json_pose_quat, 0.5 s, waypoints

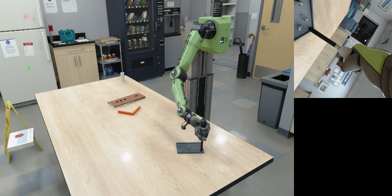R 534 -558 136, 73 -68 -8, 68 73 -5, 0, tips 35 62 103, 20 36 70, 6 35 69, -9 32 64. Base. Camera 1227 -1265 778, -80 46 -40, 51 86 -4
{"arm": {"position": [0.534, -0.558, 0.136], "rotation": [0.623, 0.256, 0.691, -0.264], "gripper": 0.000, "thumb": [0.035, 0.062, 0.103], "index": [0.020, 0.036, 0.070], "middle": [0.006, 0.035, 0.069], "ring": [-0.009, 0.032, 0.064]}, "base": [0.000, 0.000, 0.000]}

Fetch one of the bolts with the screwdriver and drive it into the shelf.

{"arm": {"position": [0.535, -0.559, 0.140], "rotation": [0.625, 0.254, 0.690, -0.262], "thumb": [0.034, 0.065, 0.102], "index": [0.021, 0.044, 0.056], "middle": [0.006, 0.045, 0.056], "ring": [-0.010, 0.044, 0.053]}}
